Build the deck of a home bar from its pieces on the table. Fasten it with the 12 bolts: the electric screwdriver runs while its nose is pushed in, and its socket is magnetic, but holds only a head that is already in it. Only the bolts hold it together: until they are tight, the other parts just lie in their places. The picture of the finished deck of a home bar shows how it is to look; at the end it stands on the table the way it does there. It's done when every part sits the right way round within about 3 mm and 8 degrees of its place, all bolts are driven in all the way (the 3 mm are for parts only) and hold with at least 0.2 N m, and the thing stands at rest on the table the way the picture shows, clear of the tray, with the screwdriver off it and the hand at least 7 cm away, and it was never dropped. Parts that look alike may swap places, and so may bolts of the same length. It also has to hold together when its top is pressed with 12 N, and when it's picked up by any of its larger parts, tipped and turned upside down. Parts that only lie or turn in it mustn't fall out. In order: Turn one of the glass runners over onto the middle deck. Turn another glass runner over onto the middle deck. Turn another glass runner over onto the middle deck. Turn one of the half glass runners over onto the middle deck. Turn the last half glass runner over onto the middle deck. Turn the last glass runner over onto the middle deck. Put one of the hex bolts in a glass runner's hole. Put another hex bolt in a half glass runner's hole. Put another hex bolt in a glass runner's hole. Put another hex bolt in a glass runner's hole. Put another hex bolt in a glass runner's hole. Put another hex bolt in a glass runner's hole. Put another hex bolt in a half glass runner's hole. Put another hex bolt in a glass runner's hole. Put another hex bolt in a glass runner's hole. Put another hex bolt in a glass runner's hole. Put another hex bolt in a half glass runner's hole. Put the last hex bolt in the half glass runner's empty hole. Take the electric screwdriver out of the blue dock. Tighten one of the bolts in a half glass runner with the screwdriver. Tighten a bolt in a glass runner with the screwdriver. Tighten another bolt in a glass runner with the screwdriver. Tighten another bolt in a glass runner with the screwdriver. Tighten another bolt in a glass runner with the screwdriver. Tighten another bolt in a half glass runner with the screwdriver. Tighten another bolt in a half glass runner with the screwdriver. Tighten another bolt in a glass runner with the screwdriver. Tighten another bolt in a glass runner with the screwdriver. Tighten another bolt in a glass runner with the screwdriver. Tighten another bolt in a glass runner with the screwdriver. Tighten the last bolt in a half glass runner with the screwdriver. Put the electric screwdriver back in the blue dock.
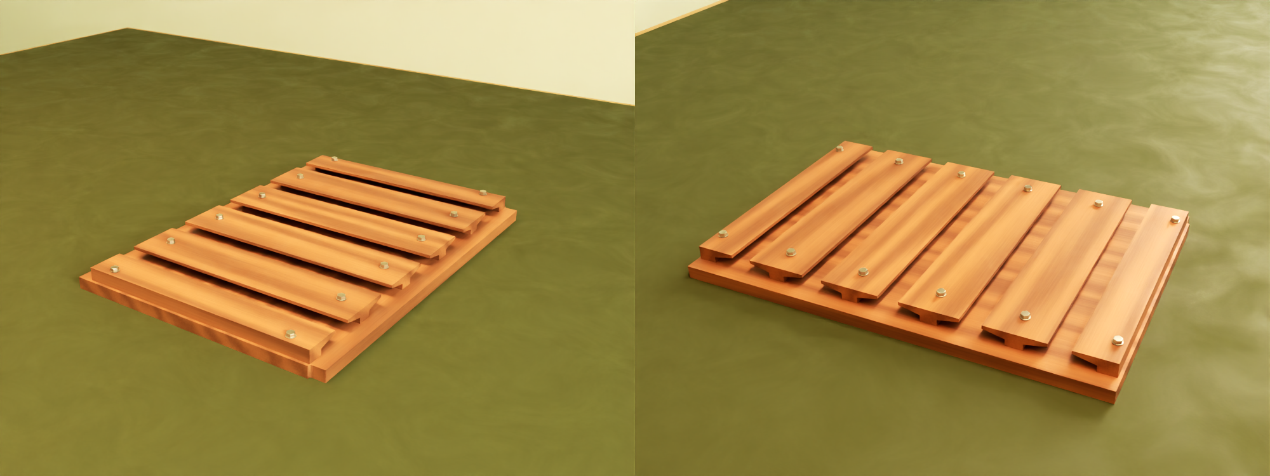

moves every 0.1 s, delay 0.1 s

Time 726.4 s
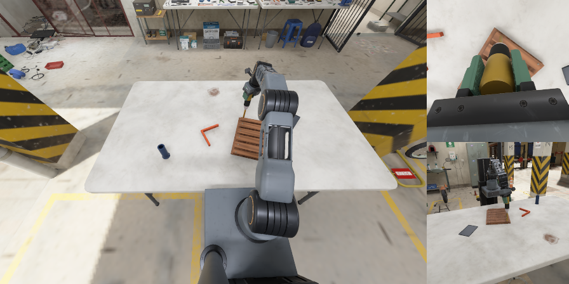C557 R551646422488597522587500550038e548580328

hold
hold
hold
hold
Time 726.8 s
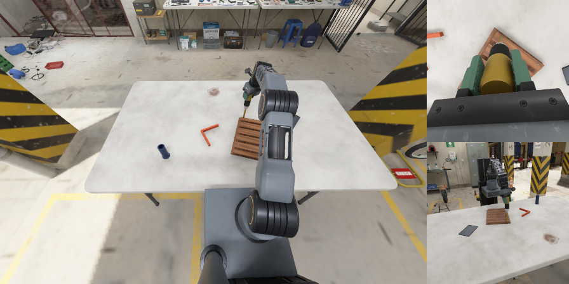C557 R551646422488597522587500550038e548580328

R499504500
hold
hold
R500504500
